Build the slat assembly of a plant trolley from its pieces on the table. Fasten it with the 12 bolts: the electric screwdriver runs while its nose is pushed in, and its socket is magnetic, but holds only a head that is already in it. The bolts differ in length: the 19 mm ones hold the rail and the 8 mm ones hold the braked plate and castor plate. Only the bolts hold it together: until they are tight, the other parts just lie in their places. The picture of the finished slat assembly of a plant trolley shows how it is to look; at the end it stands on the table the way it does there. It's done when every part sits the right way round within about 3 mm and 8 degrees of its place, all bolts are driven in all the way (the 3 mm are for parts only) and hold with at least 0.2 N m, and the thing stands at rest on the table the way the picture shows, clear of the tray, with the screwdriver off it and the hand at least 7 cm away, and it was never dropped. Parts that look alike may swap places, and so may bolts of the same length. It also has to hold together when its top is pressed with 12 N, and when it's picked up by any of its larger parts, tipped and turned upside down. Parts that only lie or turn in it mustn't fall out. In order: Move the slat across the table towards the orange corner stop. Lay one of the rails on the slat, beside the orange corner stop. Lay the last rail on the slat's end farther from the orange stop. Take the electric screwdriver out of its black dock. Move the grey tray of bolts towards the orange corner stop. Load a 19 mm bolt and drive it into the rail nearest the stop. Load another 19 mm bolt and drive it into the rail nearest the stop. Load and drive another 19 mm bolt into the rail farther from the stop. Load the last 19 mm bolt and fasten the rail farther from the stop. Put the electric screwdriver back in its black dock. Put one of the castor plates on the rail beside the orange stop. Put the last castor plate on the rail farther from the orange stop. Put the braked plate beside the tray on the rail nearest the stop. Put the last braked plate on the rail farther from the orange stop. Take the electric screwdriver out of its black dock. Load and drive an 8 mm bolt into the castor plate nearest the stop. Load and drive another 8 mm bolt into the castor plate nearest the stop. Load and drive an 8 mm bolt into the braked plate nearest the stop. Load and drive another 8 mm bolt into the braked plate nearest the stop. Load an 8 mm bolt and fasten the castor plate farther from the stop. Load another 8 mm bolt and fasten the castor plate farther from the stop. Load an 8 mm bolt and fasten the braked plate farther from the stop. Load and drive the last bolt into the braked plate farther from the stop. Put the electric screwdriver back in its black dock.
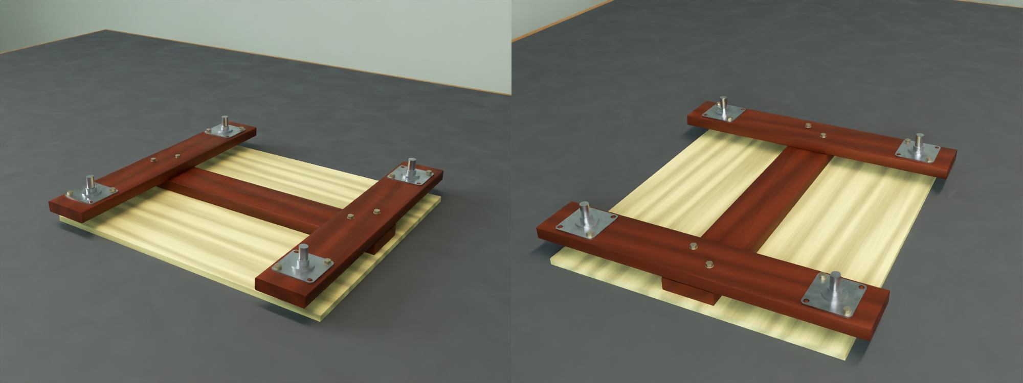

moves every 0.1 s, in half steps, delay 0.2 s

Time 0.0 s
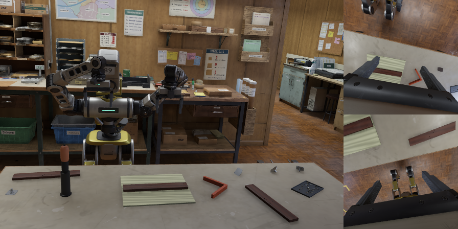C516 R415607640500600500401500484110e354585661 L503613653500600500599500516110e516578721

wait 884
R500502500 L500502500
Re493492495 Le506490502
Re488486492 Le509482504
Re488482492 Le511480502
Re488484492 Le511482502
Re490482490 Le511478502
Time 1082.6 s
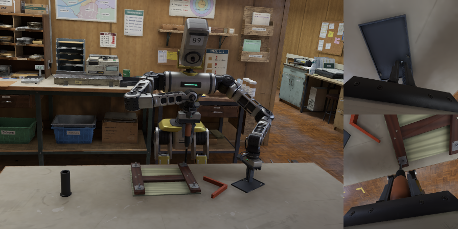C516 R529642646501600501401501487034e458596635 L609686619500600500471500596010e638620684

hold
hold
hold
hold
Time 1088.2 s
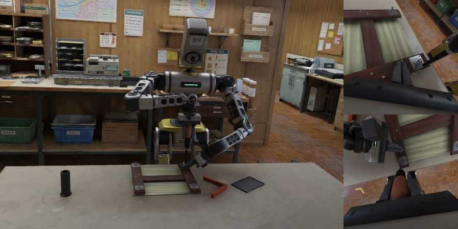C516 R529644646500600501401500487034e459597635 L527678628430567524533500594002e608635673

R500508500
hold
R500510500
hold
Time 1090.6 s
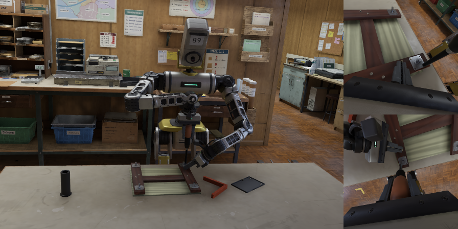C516 R529644646500600501401500487034e459597635 L527678628430567524533500594002e608635673

hold
hold
hold
hold
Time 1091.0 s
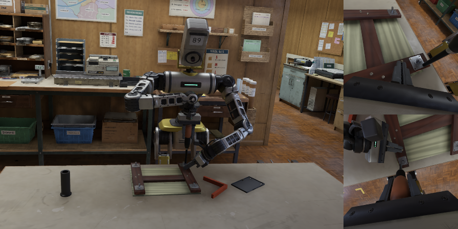C516 R529644646500600500401500487034e459597635 L527678628430567524533500594002e608635673

hold
hold
hold
hold
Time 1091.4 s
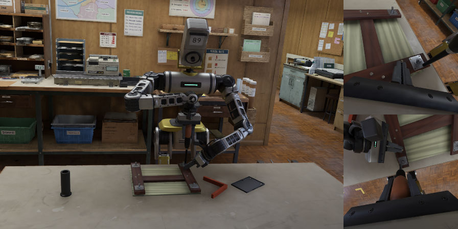C516 R529644646500600500401500487034e459597635 L527678628430567524533500594002e608635673

hold
hold
hold
hold
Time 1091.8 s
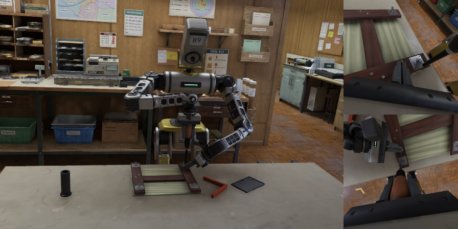C516 R529644646500600500401500487034e459597635 L527678628430567524533500594002e608635673

hold
hold
R498508499
R498504499
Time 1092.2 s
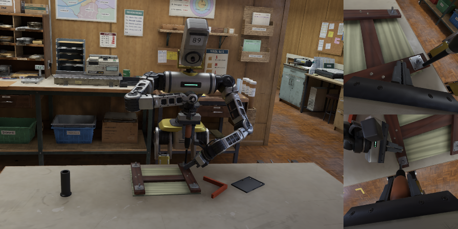C516 R529644646500600500401500487034e459597635 L527678628430567524533500594002e608635673

R497494501
R497482501
R498470499501500498500 L500498500
R502452497501500496500 L500492500
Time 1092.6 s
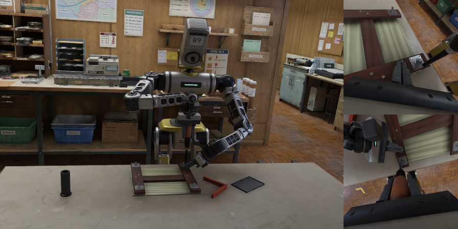C516 R529643646500600501401501487034e458596635 L527678628430567524533500594002e608635673

R505442493501500484500 L504480501500498500500
R505438489502500475500 L514468505500494500500e519498511
R505442482503500463500 L531462511499486497500
R507452476504500455500 L552462519499478494500
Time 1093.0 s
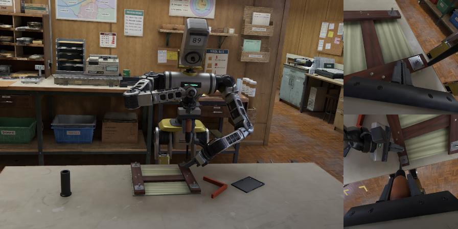C516 R530634645506600501401506487034e456593635 L528676628430567524533500595002e609635673

R506468470505500450500 L574468524500468493500
R507486468505500453500 L586476527500464493500
R506504470504500462500 L587480525500464493500
R504518473502500472500 L577478521500468493500
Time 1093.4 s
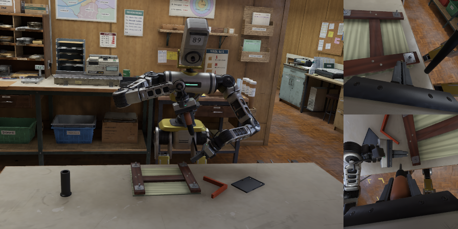C516 R531624640537593504408537488034e442595641 L538668632430570512517500599002e622634681

R500522478500500483500 L558484515499476494500
R499518484500500493500 L535492509501486496500
R498510492499500497500 L515498506501494498500
hold
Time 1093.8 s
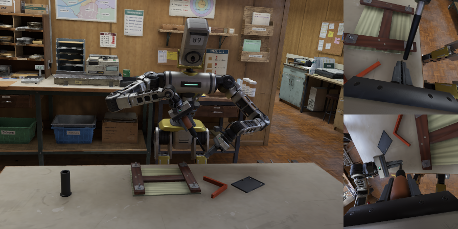C516 R532627634556582506418557488034e434602648 L555663636432573495493500600002e637629695

hold
hold
R500498500
hold
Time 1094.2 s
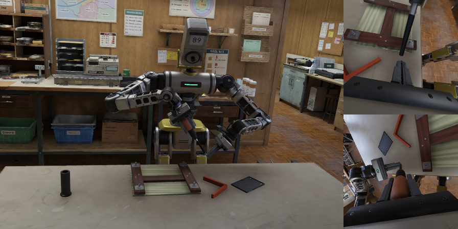C516 R531628633557582506419557488034e433603649 L557663637433574494491500600002e639628696

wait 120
R502500501
R507504505
R510506510
R510508510
R508510506
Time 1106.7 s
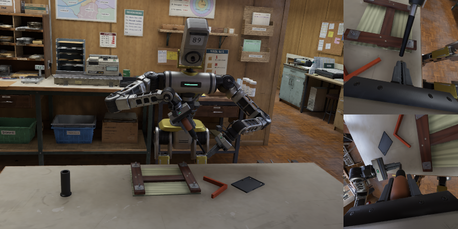C516 R532629634557582506419557488034e434603648 L557663637433574494491500600002e639628696

R506510502
R507510500
R509512501
R511512502
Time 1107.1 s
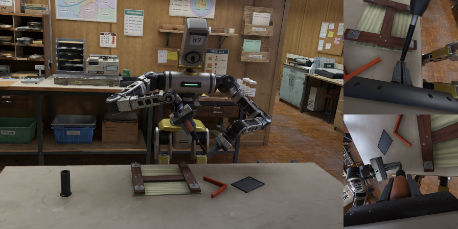C516 R534631635557582506419557488034e435605648 L557663637433574494491500600002e639628696

R509510501 L496492499
R507508500
R504508501
L493494500498500511500
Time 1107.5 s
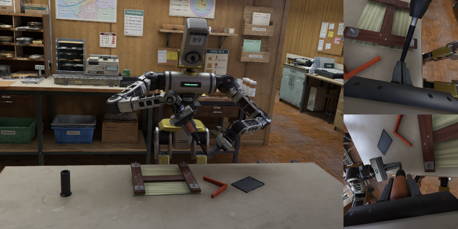C516 R535632635557582506419557488034e436605648 L557664637434575494491500600001e639628696

L490494500497500522500
L488494499496500531500
L490494500496500534500
L490492500496500527500
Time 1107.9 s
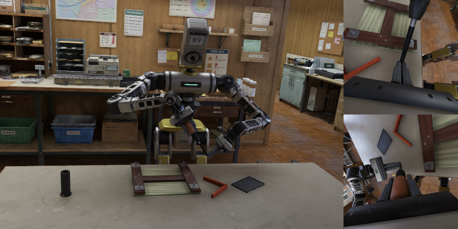C516 R535633635557582506419557488034e436606648 L557664637430571493490500600002e639629698

L493492500497500515500
R500500500
R496492499
R494490498
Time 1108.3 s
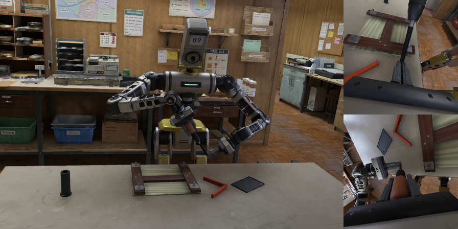C516 R535633635557582506419557488034e436606648 L557665637420559492490500600002e639631703

L496494499
hold
hold
hold
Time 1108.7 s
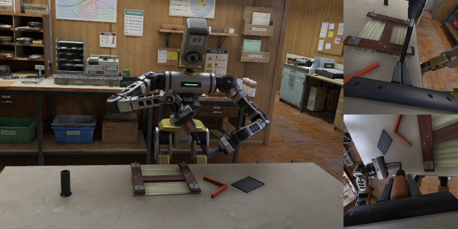C516 R534631635557582506419557488034e435605648 L556664637419558492490500600001e639631703

hold
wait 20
L500500500500500500515
L499500502500500500514
hold
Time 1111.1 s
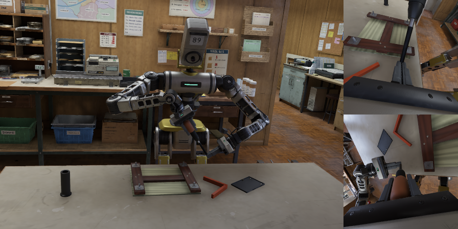C516 R534631635557582507419557488034e435605648 L556664637419558492490500600001e639631703

R500498500501500498500 L500502500
hold
L504498501
L510494500
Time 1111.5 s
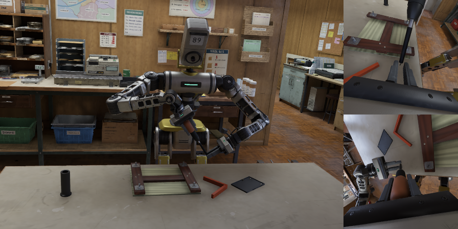C516 R535631635557582506419558489034e435605648 L556664637419558492490500600015e639631703

R492494497499500502500e493488500 L520492499498502499500
R482492490 L533490498497506493500
R471492475500500507500 L549498492494516484500
R456496458499500512500 L561512481489526473500
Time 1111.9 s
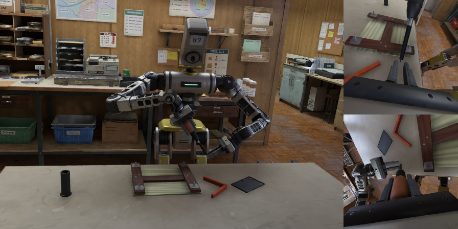C516 R534631634557582506419557488034e435604648 L559662637419558492491501600015e640630703

R444496440497500515500 L571526474485536461500
R433500428498500518500 L575536471483542454500
R428500422498500521500 L577538468481546450500
R425500422498502521500 L579536466480546448500
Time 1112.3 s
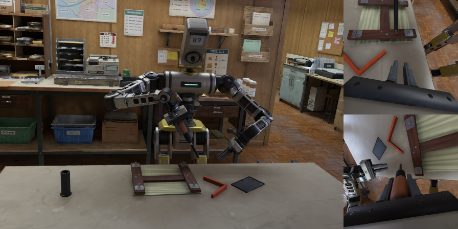C516 R523630624549587505414549488034e432601649 L572666633434575502514509599015e642625697

R424500424498502521500 L580534460480546448500
R421504424498500521500 L578534456480546448500
R426504423496500519500 L573532460482544452500
R431504424495500521500 L566530467485538458500
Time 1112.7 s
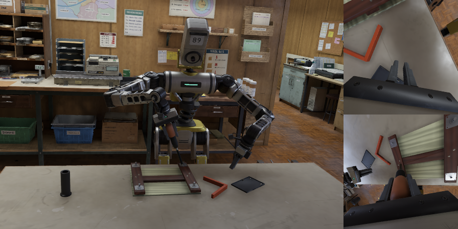C516 R507631607535593504407536488034e432597648 L589674625468594507550511586015e640621687

R430502425497500522500 L551522474488528468500
R431500424497500522500e524474480 L534514482490518479500
R429502423498500521500 L517506490495510489500
R430502418495500521500 L507502497498504496500
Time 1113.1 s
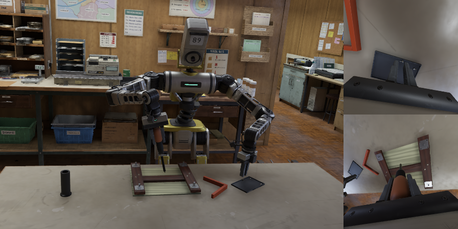C516 R492632591521598503403521487034e435593645 L602679618496600501572502569015e638618681

R435502424496500519500
R443502434498500518500
R457502453497500515500
R471500471496500509500
